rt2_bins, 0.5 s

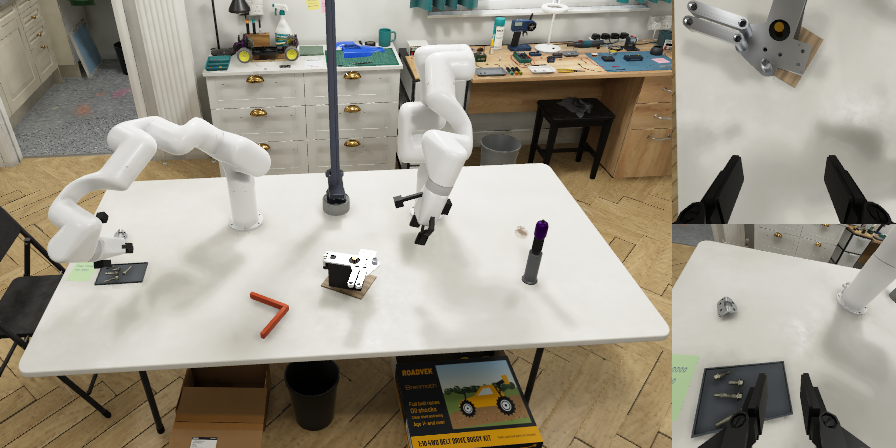R 353 -675 884, -76 26 -60, 15 96 22, 34. L 431 217 955, 0 -29 -96, -100 0 0, 80. Camera 1769 -91 1938, -82 4 -58, 6 100 -2

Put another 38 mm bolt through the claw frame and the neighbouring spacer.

0 119 111 131 93 142 106 157 128 128 128 128 128 128 27
